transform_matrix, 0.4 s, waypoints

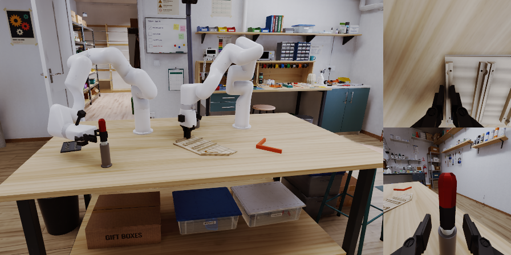R 506 -509 895, 56 83 0, 83 -56 0, 56. L 256 -76 798, -1 -1 -100, 83 55 -1, 11. Camera 1562 -283 1245, -94 17 -30, 17 98 0
right matrix: 0.003 0.831 0.556 0.506 0.002 -0.556 0.831 -0.509 1.000 -0.002 -0.003 0.895; gripper: 0.056
left matrix: -0.555 0.832 -0.006 0.256 0.832 0.555 -0.006 -0.076 -0.002 -0.008 -1.000 0.798; gripper: 0.011

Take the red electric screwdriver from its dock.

right matrix: 0.002 0.821 0.572 0.518 0.001 -0.572 0.821 -0.489 1.000 -0.001 -0.002 0.894
left matrix: -0.554 0.833 -0.004 0.256 0.833 0.554 -0.007 -0.076 -0.004 -0.008 -1.000 0.799
